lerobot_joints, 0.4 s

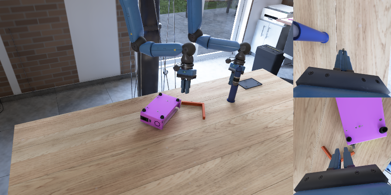R joints -35 7 97 -16 -95 -88, 472 -22 881, 29 -14 -95, -84 -51 -18, 14. L joints 35 1 92 21 -95 45, 416 351 820, 17 -31 -94, -96 17 -23, 2. Torso joints 745. Base. Camera 1356 -606 1547, -77 31 -56, 37 93 0
{"right_j1.pos": -34.5, "right_j2.pos": 6.8, "right_j3.pos": 97.0, "right_j4.pos": -16.5, "right_j5.pos": -94.5, "right_j6.pos": -88.1, "right_grip.pos": 15, "left_j1.pos": 34.6, "left_j2.pos": 1.1, "left_j3.pos": 92.3, "left_j4.pos": 21.1, "left_j5.pos": -95.5, "left_j6.pos": 44.9, "left_grip.pos": 2, "t1.pos": 745.1, "forward.pos": 0.0, "left.pos": 0.0, "turn_left.pos": 0.0}

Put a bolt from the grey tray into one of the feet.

{"right_j1.pos": -33.3, "right_j2.pos": 11.2, "right_j3.pos": 94.6, "right_j4.pos": 10.4, "right_j5.pos": -95.6, "right_j6.pos": -80.8, "right_grip.pos": 15, "left_j1.pos": 31.4, "left_j2.pos": -3.7, "left_j3.pos": 94.3, "left_j4.pos": 38.6, "left_j5.pos": -97.0, "left_j6.pos": 65.8, "left_grip.pos": 0, "t1.pos": 745.1, "forward.pos": -0.1, "left.pos": 0.0, "turn_left.pos": 0.0}
